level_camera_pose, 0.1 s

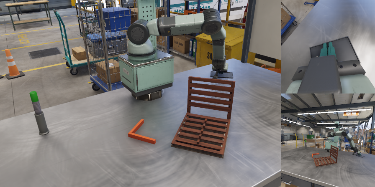R 524 634 1567, 32 62 72, 91 0 -41, 6. Camera 656, -3 44 90, 100 6 0
R631659642532562572591500459006

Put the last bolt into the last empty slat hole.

R632655641533562571590501457004
